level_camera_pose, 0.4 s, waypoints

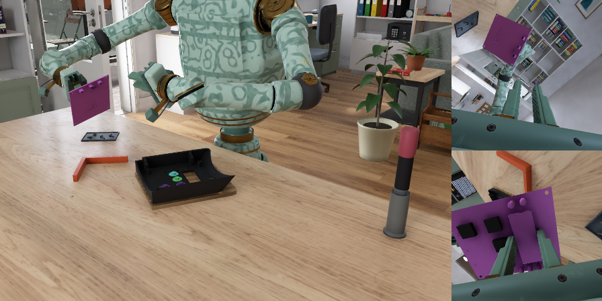R -431 383 1371, 66 51 -56, -18 82 54, 33. L -239 264 1182, -75 0 66, -33 -87 -38, 18. Base. Camera 1284, 0 37 93, 100 0 0
R392596593566551444482582554033 L440566545425500566467413462018 B500500500

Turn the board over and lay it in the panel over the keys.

R418590578574519436515589543000 L439566546425500566467413463018
